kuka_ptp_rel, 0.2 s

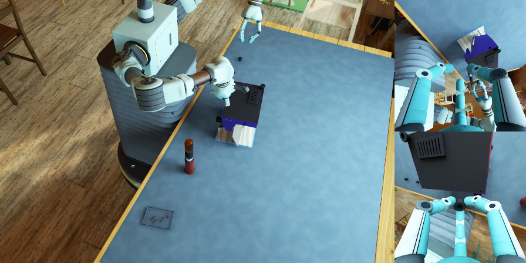R joints 123 42 -114 113 -78 73 -26, 442 -123 1021, 0 36 -93, -41 -85 -33, 19, tips 0 -18 146, 15 8 146, -14 8 146. L joints 121 61 -100 111 -79 92 33, 413 208 1083, -1 -50 -87, 99 14 -9, 31, tips 0 23 146, 20 -12 147, -20 -12 147. Torso joints 305. Base. Camera 713 -1063 2034, -24 57 -79, 92 40 1

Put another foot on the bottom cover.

R: PTP_REL {A1 2.05, A2 -4.91, A3 -3.89, A4 -0.56, A5 -3.84, A6 4.25, A7 3.89}
R: GRIP(4.3)
L: PTP_REL {A1 5.12, A2 -1.78, A3 -4.92, A4 0.53, A5 -8.25, A6 8.56, A7 4.41}
L: GRIP(30.7)
